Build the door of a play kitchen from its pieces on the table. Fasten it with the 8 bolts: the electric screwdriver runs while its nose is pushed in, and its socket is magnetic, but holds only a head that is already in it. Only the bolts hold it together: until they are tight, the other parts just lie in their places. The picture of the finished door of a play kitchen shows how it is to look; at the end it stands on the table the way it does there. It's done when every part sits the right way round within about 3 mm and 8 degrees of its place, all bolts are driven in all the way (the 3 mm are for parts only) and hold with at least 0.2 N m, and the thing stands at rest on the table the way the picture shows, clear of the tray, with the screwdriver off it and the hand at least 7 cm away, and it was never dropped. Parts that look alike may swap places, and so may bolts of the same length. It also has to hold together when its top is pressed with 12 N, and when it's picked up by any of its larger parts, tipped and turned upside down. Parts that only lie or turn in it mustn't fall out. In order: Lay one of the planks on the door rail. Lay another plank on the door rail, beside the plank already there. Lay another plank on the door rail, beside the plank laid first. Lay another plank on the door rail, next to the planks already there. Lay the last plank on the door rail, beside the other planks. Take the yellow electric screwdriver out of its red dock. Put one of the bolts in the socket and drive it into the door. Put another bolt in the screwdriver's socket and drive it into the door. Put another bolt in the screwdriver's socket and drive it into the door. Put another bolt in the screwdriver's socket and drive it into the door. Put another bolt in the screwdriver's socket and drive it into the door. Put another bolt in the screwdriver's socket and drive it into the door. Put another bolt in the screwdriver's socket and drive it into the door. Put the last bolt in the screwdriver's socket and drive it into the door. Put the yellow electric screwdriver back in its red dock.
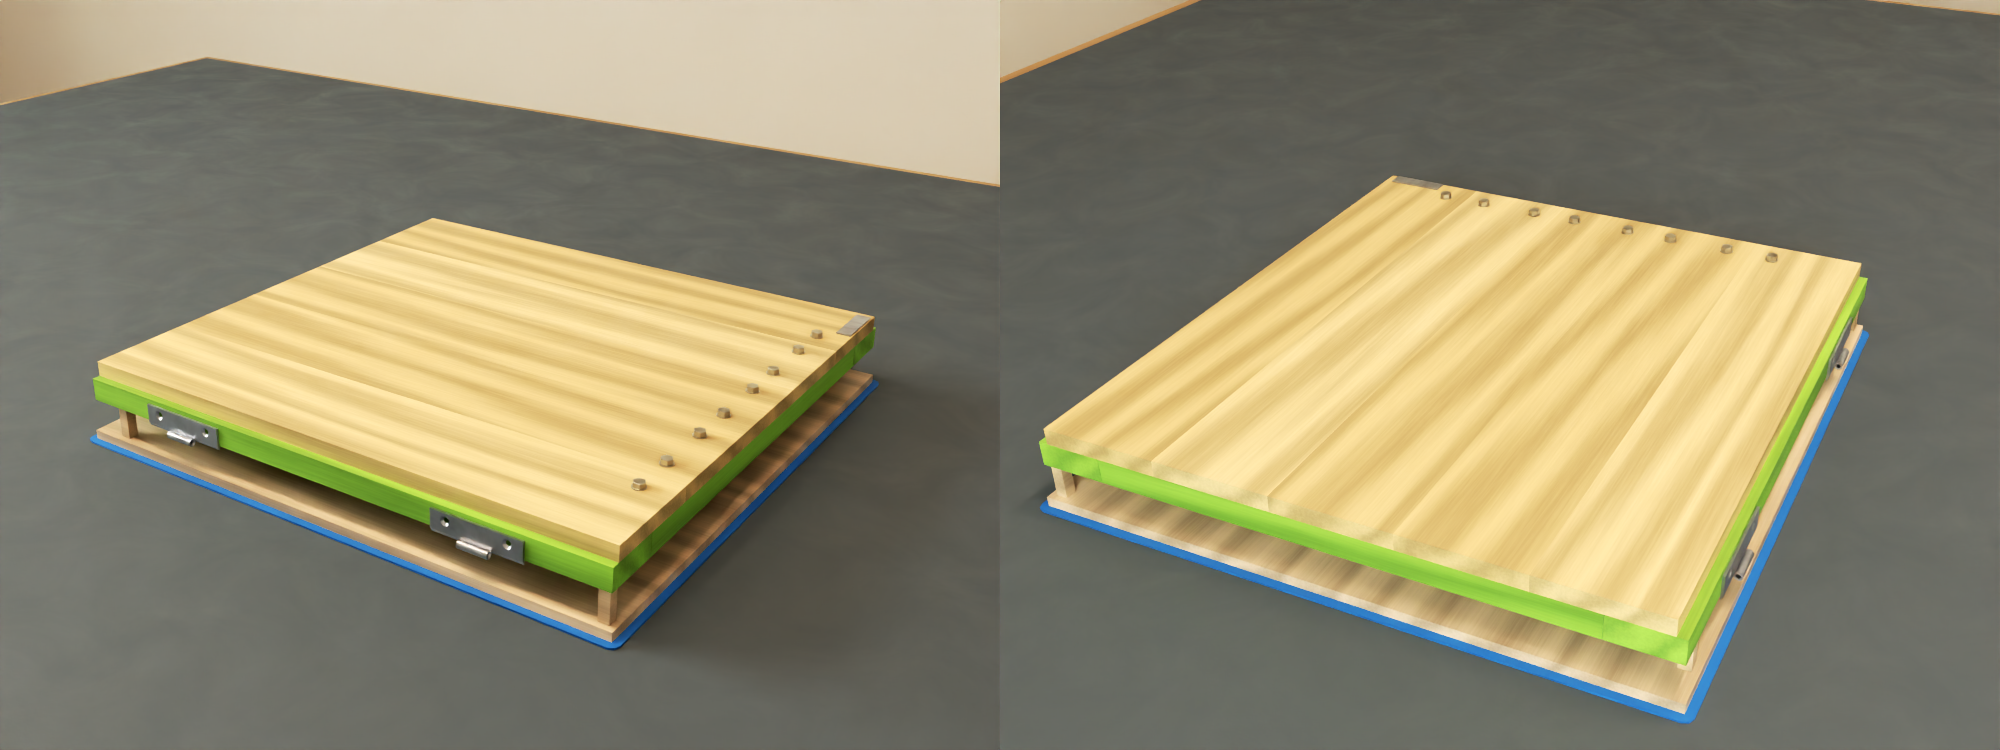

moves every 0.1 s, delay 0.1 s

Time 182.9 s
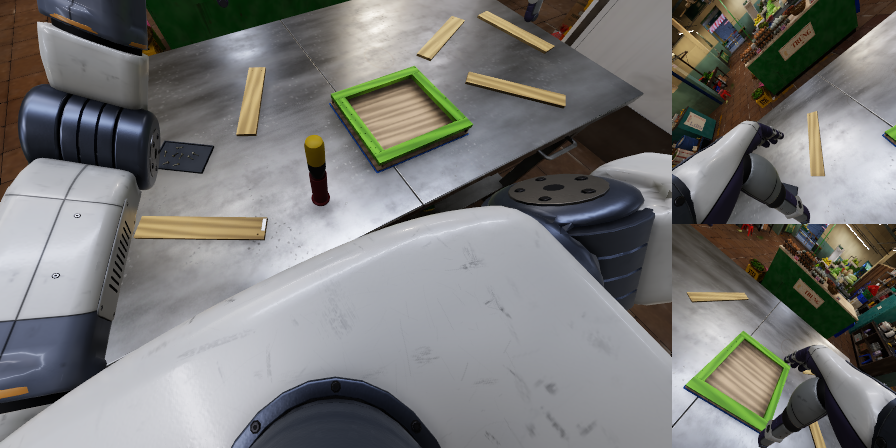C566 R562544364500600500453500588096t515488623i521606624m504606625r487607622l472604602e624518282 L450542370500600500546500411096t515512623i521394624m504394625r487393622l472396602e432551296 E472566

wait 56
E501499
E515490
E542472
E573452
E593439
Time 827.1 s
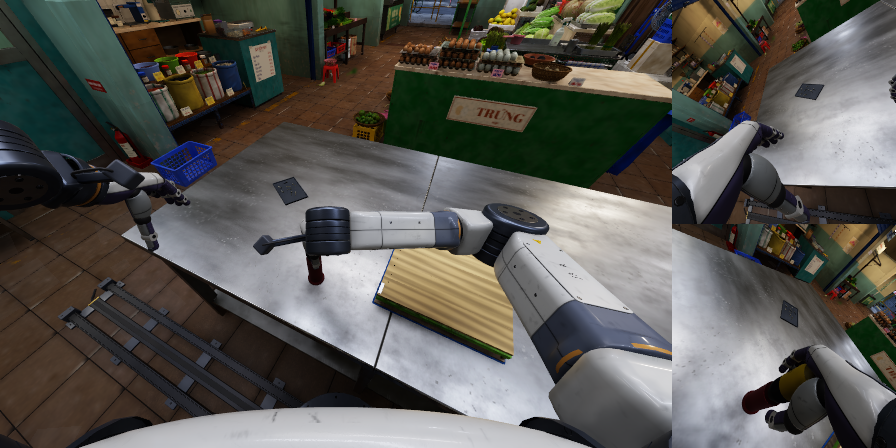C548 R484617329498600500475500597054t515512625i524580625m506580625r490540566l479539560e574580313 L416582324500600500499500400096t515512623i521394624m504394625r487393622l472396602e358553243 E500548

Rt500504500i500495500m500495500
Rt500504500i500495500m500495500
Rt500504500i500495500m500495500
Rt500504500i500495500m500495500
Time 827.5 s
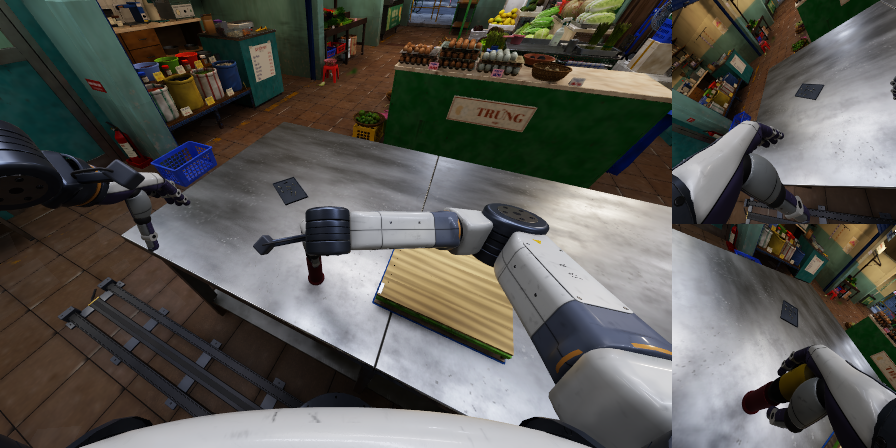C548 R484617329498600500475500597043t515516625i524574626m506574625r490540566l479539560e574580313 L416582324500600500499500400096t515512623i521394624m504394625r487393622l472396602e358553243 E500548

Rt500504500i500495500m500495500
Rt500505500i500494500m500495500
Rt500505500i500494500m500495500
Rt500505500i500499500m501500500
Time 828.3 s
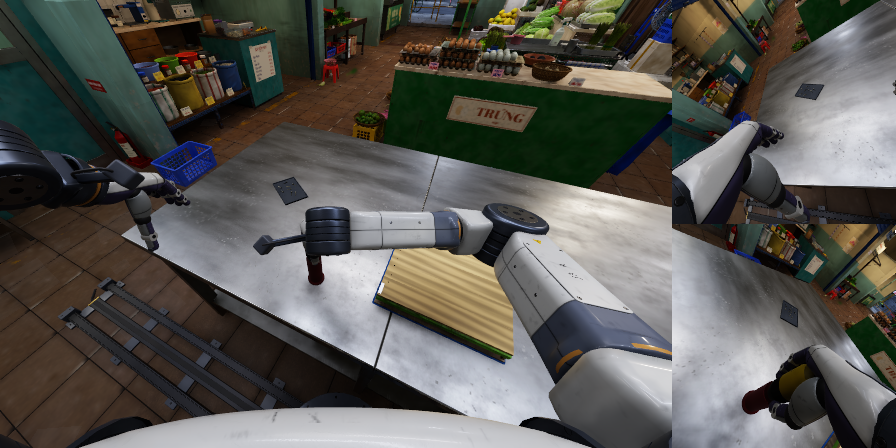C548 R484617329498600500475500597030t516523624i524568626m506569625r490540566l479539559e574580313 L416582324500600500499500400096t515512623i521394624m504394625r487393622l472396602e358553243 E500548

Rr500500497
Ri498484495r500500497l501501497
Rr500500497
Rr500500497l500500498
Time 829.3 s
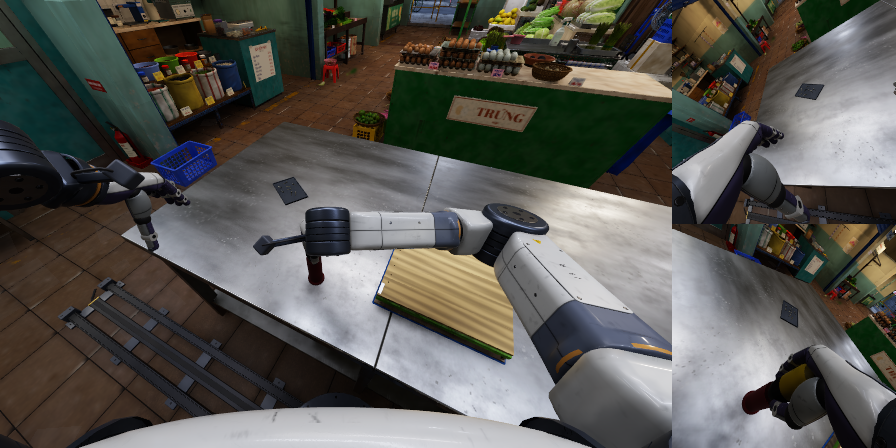C548 R484617329498600500475500597027t515525624i524567625m505567625r490541557l479541552e574580313 L417582324500600500499500400096t515512623i521394624m504394625r487393622l472396602e358553243 E500548

hold
R501496500r500501499
R501492500r500502499
R501486500
R500480500t503527491
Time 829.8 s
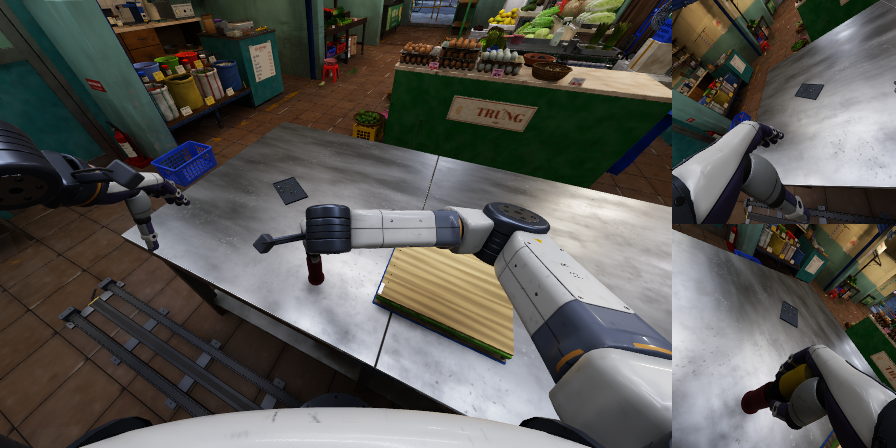C548 R485614329498600499475500597027t515524624i524567625m505567625r490543556l478542551e574579314 L416582324500600500499500400096t515512623i521394624m504394625r487393622l472396602e358553243 E500548

R500473501
R500468500
R500466500
R500467500e496480506
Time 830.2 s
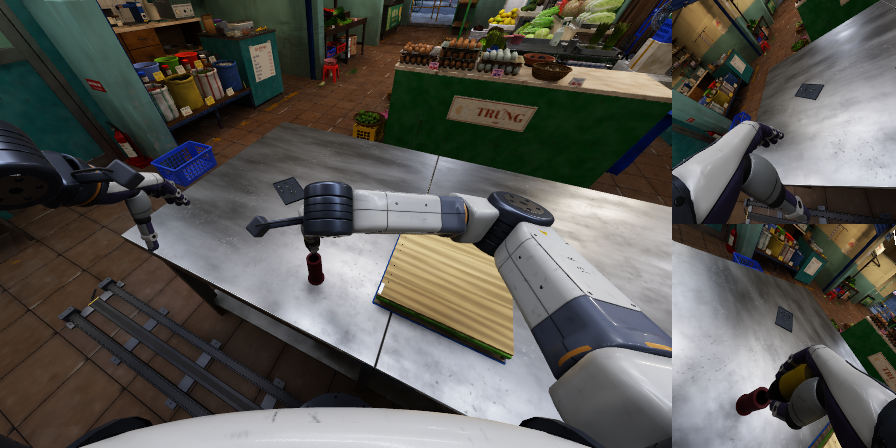C548 R485602329498600500475500597027t515525624i524567625m505567625r490543556l478542551e573573315 L417582324500600500499500400096t515512623i521394624m504394625r487393622l472396602e358553243 E500548

R500467500
R500467500
R500469500e497474504
R499474499m501486495e500470503
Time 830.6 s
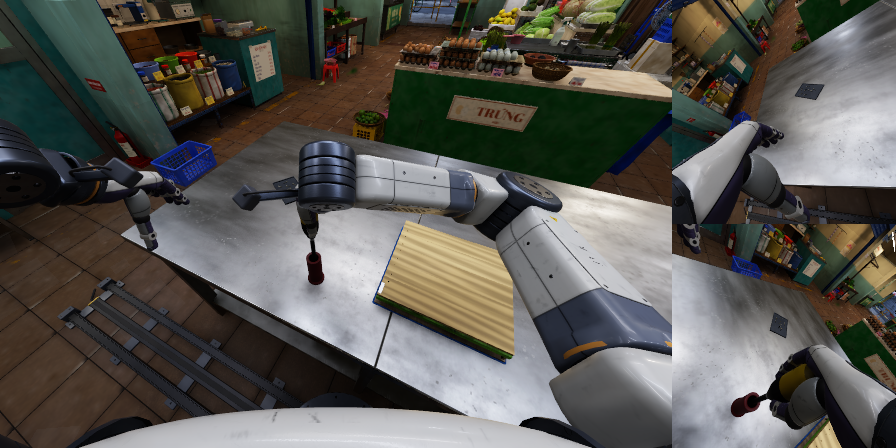C548 R485589329498600500475500597027t515525624i524567625m505567625r490543556l478542551e571564317 L416582324500600500499500400096t515512623i521394624m504394625r487393622l472396602e358553243 E500548

R500484499
R500494500499500500500
hold
hold
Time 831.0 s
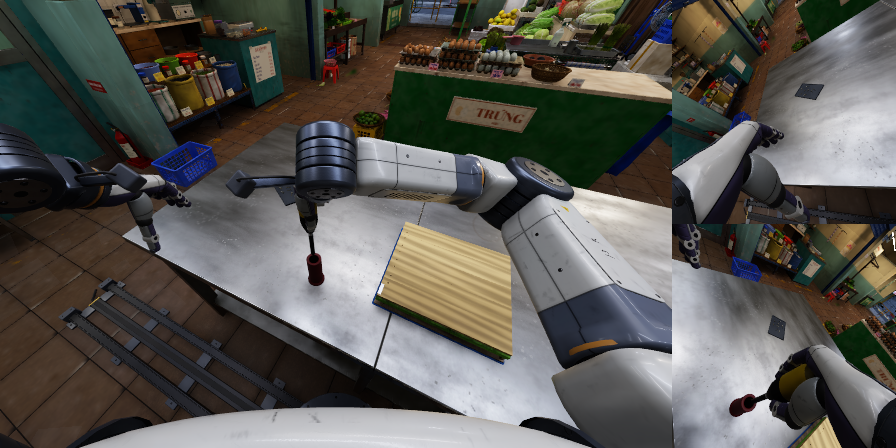C548 R485587329498600499475501597027t515524624i525566625m507567625r490543556l478542551e571561318 L417583324500600500499500400096t515512623i521394624m504394625r487393622l472396602e358553243 E500548

hold
R500498499
hold
hold
Rt503528491
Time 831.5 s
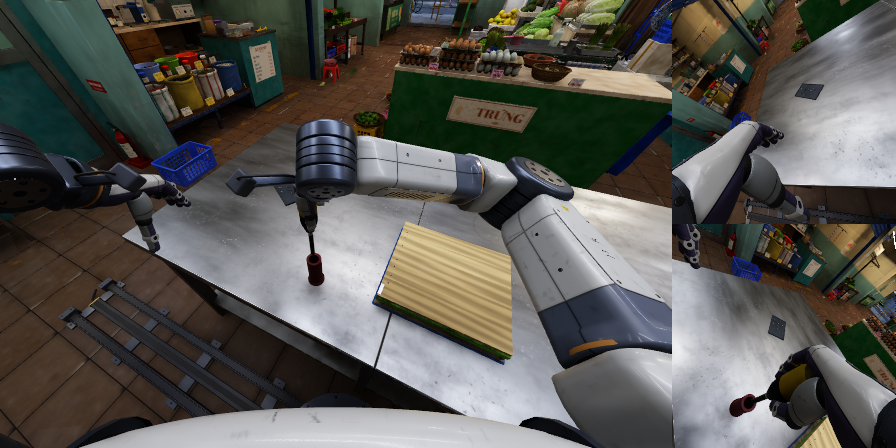C548 R485586329498600499475501597027t515524624i525566625m507567625r490543556l478542551e571560318 L417583324500600500499500400096t515512623i521394624m504394625r487393622l472396602e358553243 E500548

hold
hold
hold
hold
Rt504528491
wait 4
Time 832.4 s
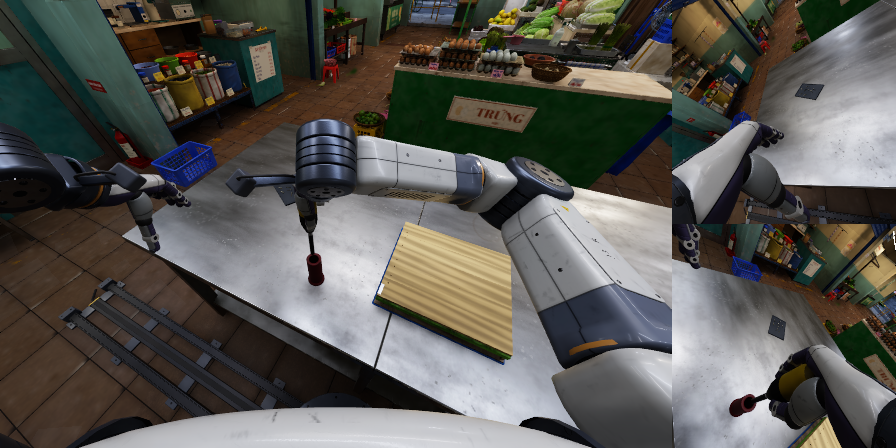C548 R485586329498600499475501597027t516524624i525566625m507567625r490543556l478542551e571560318 L417583324500600500499500400096t515512623i521394624m504394625r487393622l472396602e358553243 E500548

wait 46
B501502498
B504508490
B508517478
B512527466
B516537456
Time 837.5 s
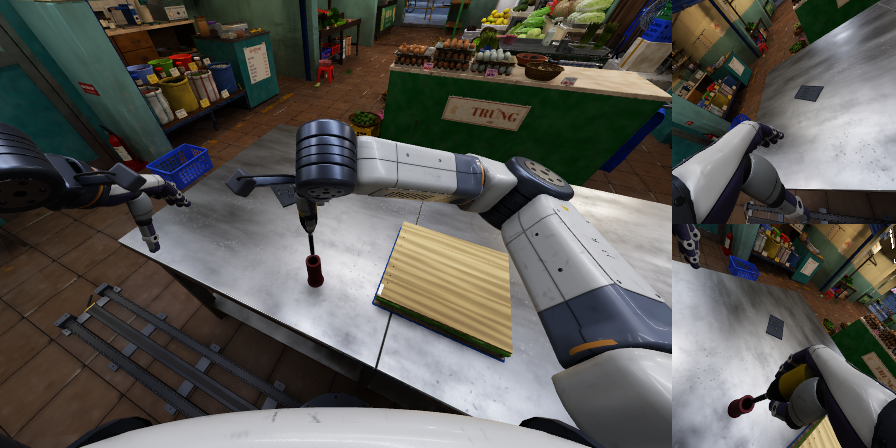C548 R484586329498600499475500597027t516524624i525566625m507567625r490543556l478542551e570561318 L416583324499600500499500400096t515512623i521394624m504394625r487393622l472396602e356553246 E500548

B518546446
B519553438
B519558432
B516563429
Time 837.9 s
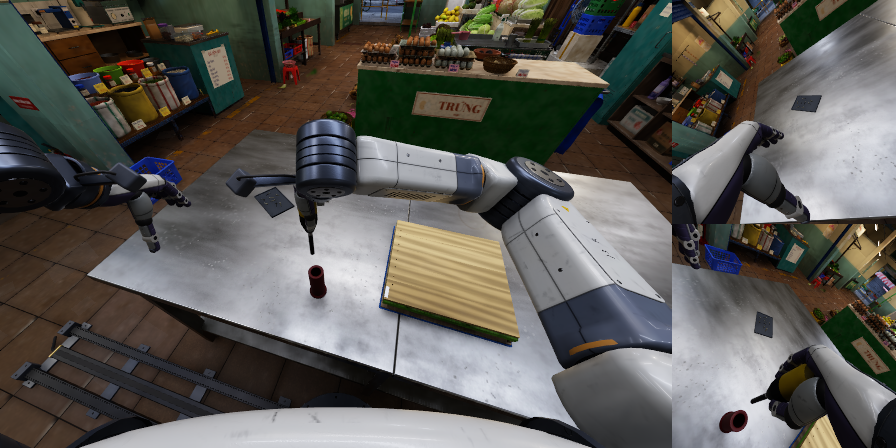C548 R485586329498600499475500597027t516524624i525566625m507567625r490543556l478542551e571561317 L416583324500600500499500400096t515512623i521394624m504394625r487393622l472396602e355553248 E500548

B513566427
B510566427
B506564429
B502560433
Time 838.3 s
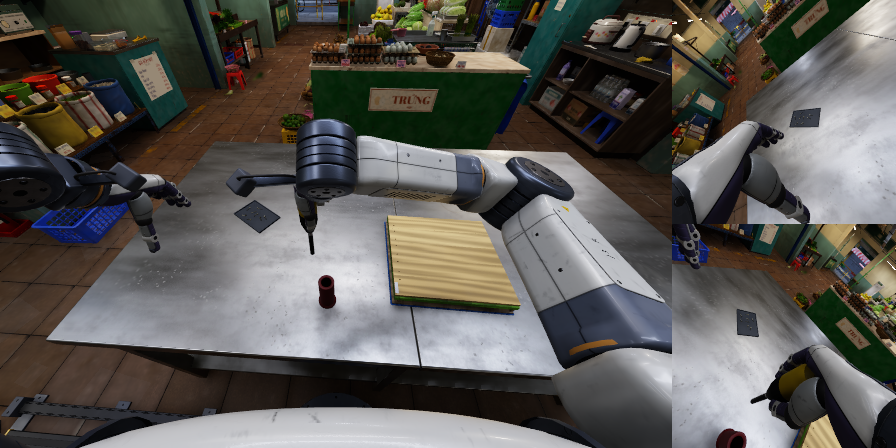C548 R485586329498600499475501597027t516524624i525566625m507567625r490543556l478542551e571561316 L417583324500600500499500400096t515512623i521394624m504394625r487393622l472396602e355553247 E500548

B499554440
B497545449
B496537458
B496527469
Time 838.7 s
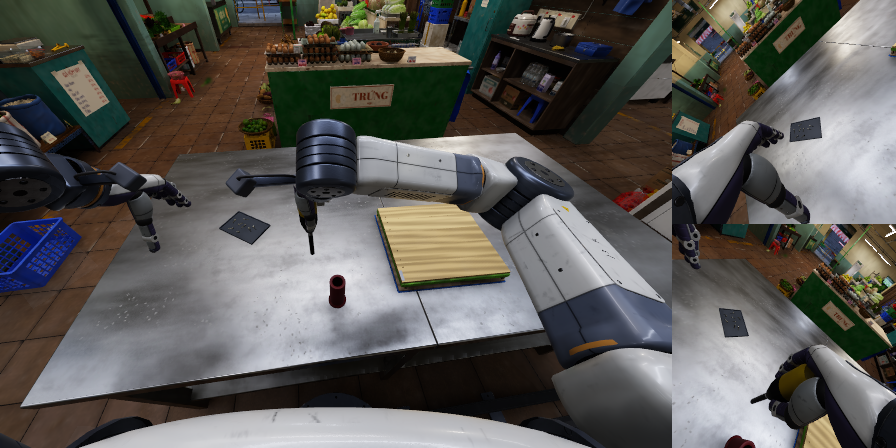C548 R485586329498600499475501597027t516524624i525566625m507567625r490543556l478542551e572561318 L417583324500600500499500400096t515512623i521394624m504394625r487393622l472396602e358553243 E500548

B497516481
B499505493
hold
hold
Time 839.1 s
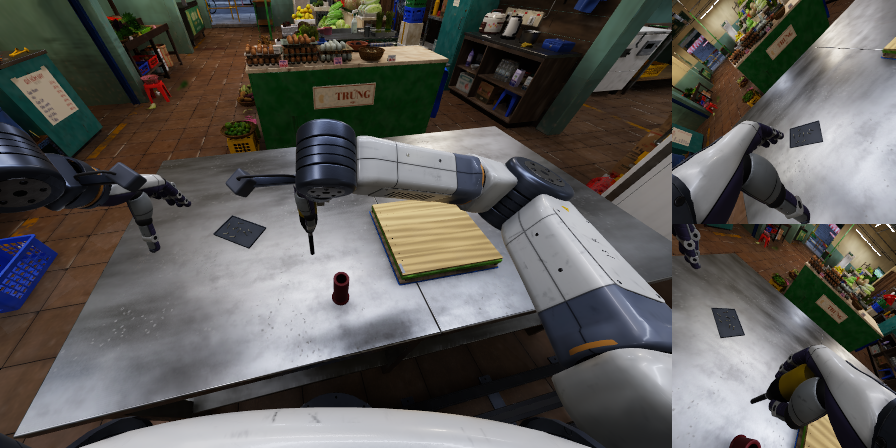C548 R485586329498600499475501597027t516524624i525566625m507567625r490543556l478542551e572561318 L417583324500600500499500400096t515512623i521394624m504394625r487393622l472396602e358553243 E500548

hold
hold
hold
hold
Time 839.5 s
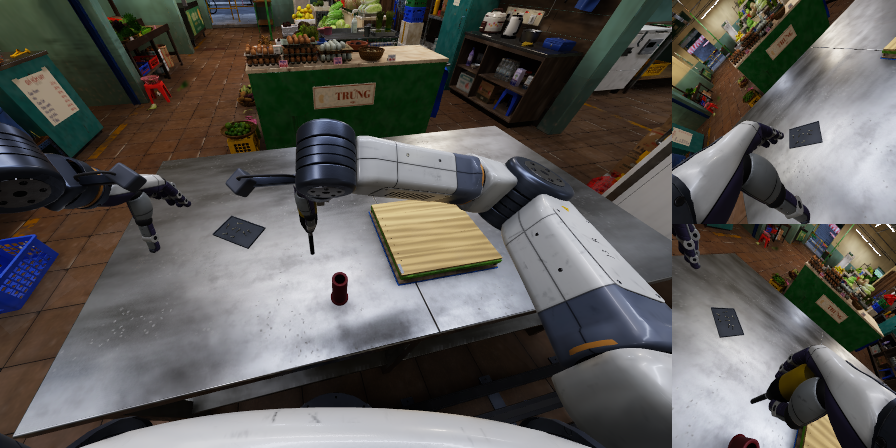C548 R485586329498600499475501597027t516524624i525566625m507567625r490543556l478542551e572560318 L417583324500600500499500400096t515512623i521394624m504394625r487393622l472396602e358553243 E500548

hold
hold
hold
hold
